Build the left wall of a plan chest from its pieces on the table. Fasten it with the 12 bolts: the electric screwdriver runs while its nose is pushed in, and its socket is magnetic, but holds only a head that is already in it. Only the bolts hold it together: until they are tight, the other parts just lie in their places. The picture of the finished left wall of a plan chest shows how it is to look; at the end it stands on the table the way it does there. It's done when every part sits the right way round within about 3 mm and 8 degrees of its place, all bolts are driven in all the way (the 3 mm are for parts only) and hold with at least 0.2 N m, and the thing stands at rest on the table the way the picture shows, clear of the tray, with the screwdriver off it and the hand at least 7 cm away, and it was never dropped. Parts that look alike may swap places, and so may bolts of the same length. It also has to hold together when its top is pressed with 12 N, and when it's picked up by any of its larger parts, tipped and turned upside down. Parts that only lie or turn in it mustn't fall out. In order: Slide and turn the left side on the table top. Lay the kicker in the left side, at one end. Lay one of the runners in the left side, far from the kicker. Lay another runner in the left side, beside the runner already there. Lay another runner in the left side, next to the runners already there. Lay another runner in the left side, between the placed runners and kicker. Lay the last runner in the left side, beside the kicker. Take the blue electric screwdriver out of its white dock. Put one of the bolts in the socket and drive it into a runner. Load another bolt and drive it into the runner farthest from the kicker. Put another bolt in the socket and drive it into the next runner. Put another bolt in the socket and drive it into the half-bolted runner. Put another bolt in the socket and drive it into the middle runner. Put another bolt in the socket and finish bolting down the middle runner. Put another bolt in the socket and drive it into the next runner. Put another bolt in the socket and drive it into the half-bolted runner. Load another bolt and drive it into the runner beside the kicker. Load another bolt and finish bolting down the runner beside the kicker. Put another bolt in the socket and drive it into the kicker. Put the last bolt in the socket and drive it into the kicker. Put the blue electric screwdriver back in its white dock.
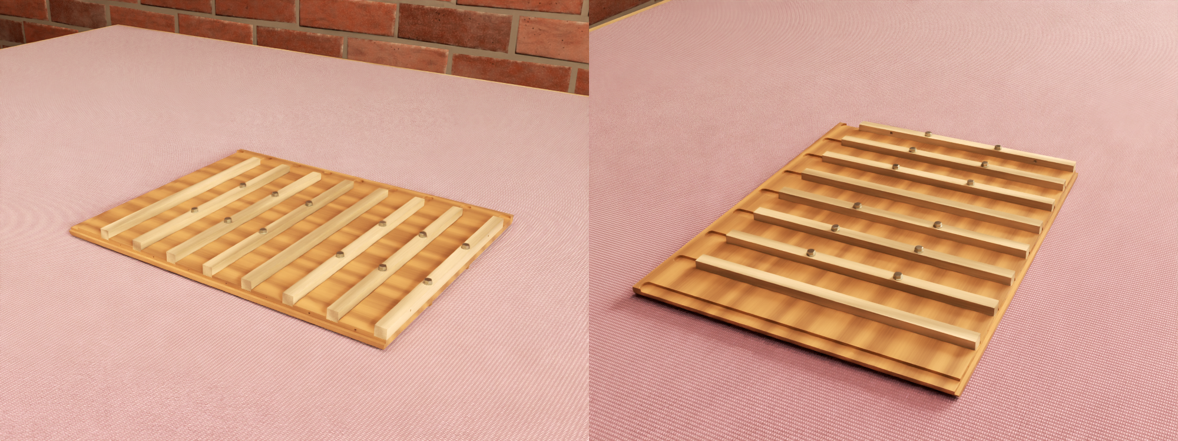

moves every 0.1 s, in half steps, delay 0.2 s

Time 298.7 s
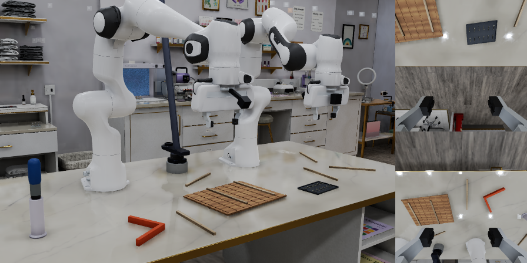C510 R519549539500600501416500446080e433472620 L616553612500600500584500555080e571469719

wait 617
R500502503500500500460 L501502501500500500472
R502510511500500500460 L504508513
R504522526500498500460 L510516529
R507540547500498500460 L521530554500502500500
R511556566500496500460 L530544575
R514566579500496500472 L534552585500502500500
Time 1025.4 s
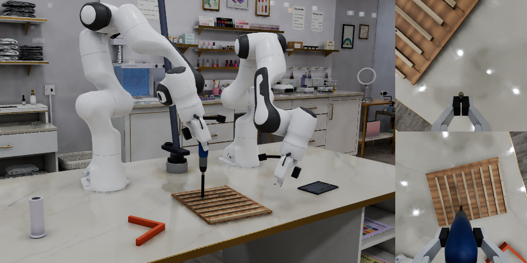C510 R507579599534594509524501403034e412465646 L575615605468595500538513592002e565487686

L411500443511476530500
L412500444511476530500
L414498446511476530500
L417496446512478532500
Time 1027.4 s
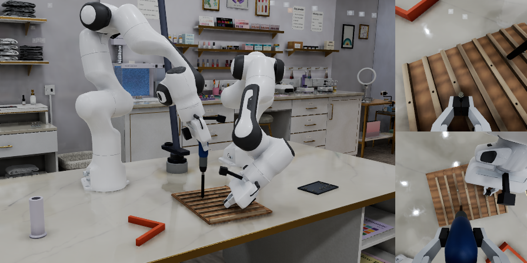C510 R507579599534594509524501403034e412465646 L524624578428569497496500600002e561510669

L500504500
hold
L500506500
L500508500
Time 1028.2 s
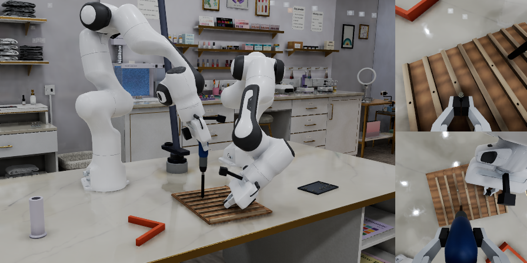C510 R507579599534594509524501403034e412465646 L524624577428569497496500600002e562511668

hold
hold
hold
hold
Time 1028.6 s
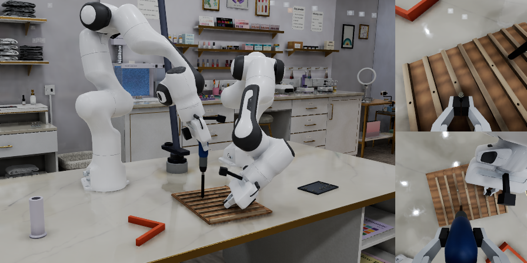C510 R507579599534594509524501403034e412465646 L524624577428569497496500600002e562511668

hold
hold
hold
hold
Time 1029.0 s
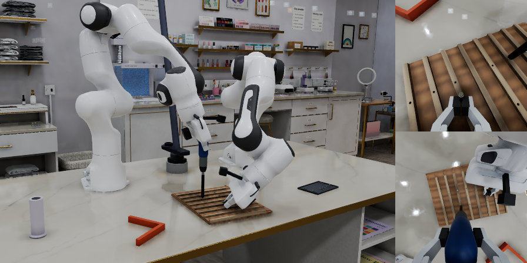C510 R507579599534594509524501403034e412465646 L524624577428569497496500600002e561511668

hold
hold
R500506500
R500508500
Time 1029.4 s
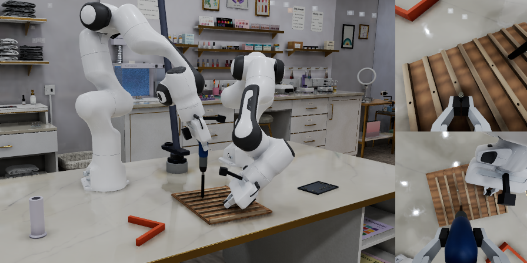C510 R507579599534594509524501403034e412465646 L524624577428569497496500600002e561511668

R500510500
R499510501
R499510501
R499510501
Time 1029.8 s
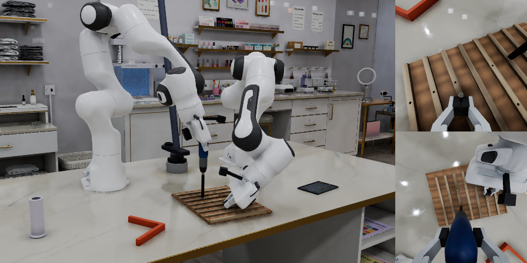C510 R507579599534594509524501403034e412465646 L524624577428569497496500600002e561511668

hold
hold
R499510501
hold
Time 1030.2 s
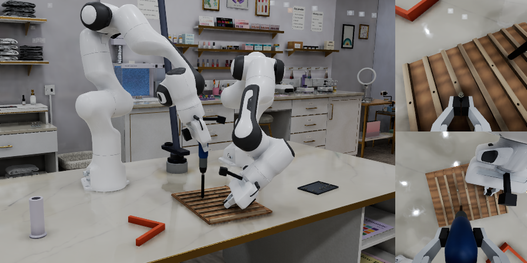C510 R506580599534594509524501403034e412465646 L524624577428569497496500600002e561511668

hold
hold
hold
hold
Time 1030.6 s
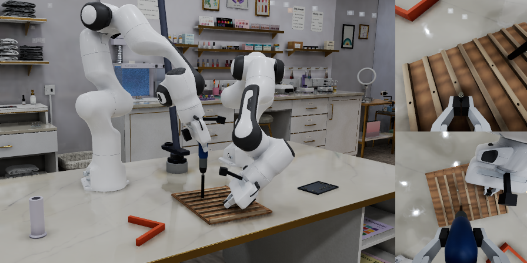C510 R506580599534594509524501403034e412465646 L524624577428569497496500600002e561511668

hold
R500510500
hold
hold
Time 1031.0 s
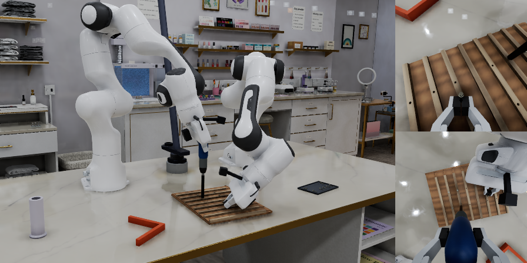C510 R506580599534594509524501403034e413465646 L524624577428569497496500600002e561511668

hold
hold
hold
hold
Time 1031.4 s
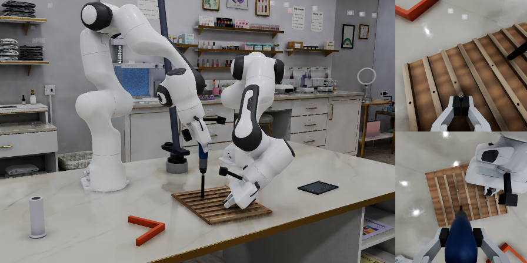C510 R507580599534594509524501403034e413465645 L524624577428569497496500600002e561511668

hold
hold
hold
hold
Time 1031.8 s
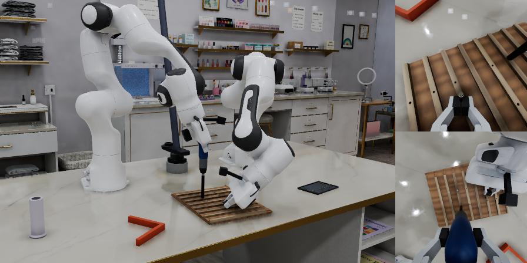C510 R507580599534594509524501403034e413465645 L524624577428569497496500600002e561511668

hold
hold
hold
hold
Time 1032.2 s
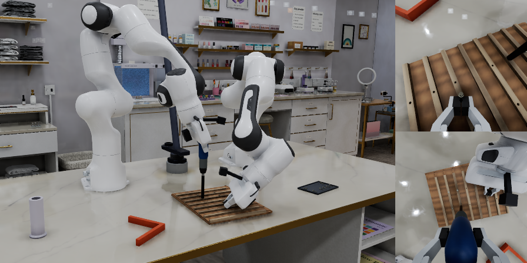C510 R507581599534594509524501403034e413465645 L524624577428569497496500600002e561511668

hold
hold
hold
hold
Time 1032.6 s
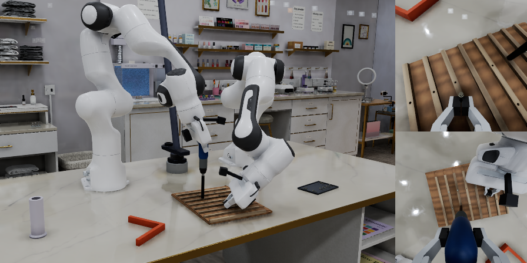C510 R507581599533594510525501403034e413465645 L524624577428569497496500600002e561511668

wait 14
R500506500
R500504500
R500498500
R499492501
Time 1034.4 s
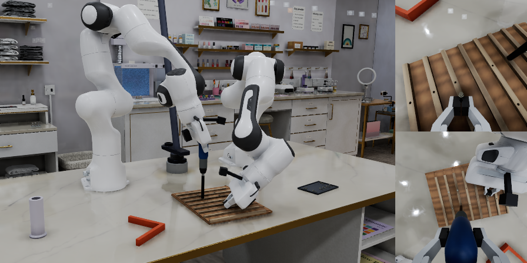C510 R507581599533594509524501403034e413465645 L524624577428569497496500600002e561511668

R499486501
R500476500
R501466499 L500508503
R503464500500496500500 L500504503
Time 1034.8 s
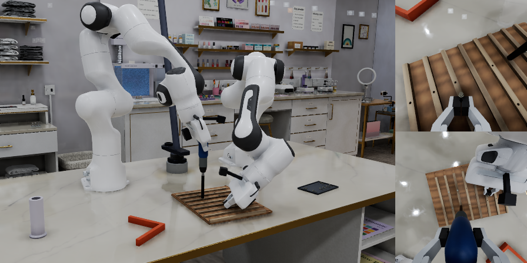C510 R506579599534594509524501403034e412465646 L524624577428569497496500600002e561511668

R506466500497494500500 L504494504
R506474500497492500500 L511480503
R507478502499492499500 L522466504
R508480500499490499500 L535456506501498501500
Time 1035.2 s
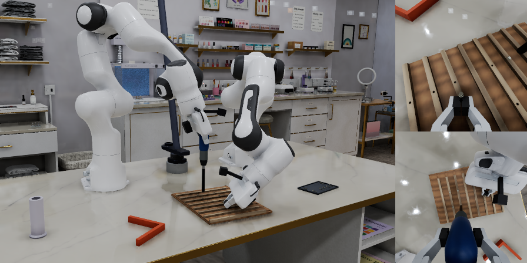C510 R507573599533594509526500403034e407465650 L525623578428569497496500600002e562510669

R515478502497484497500 L546458521501496504500
R524474503496474496500 L551464543500494508500e521454529
R532470503496462493500 L553472565499490514500
R541470504495450488500 L555476580499486520500
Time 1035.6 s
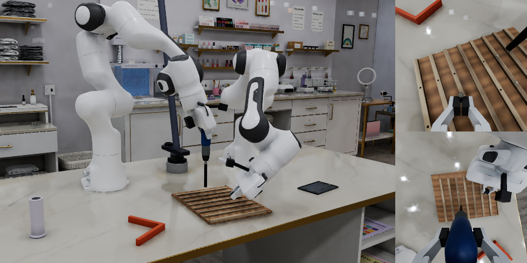C510 R509568599534594510534498406034e406465650 L531616580427569495494500600002e565504672

R545470505495444486500 L559480584499486525500
R546466507497444484500 L553480584497486530500
R546462507500444482500 L546484572497488527500
R545458505500446479500 L534490553496492520500
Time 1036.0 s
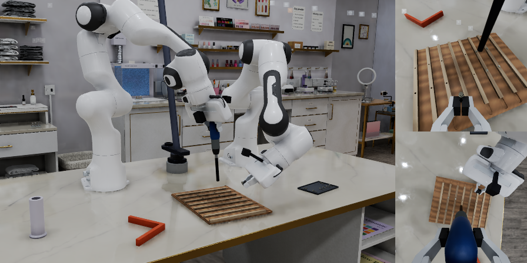C510 R517562600536591519564491423034e409465646 L543610595420559487484501599002e571493681

R542462505500450479500 L520494531498498513500
R539470505500456479500 L506498513
R534488505501466483500 L501498501501500501500
R525506504502480487500
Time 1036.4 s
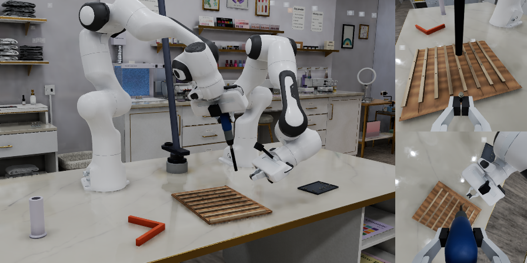C510 R527555602538586533586479454034e413465642 L550608606414546480477501597002e578489686

R517518504502490493500 L500500500
R510518502
R504512499
hold
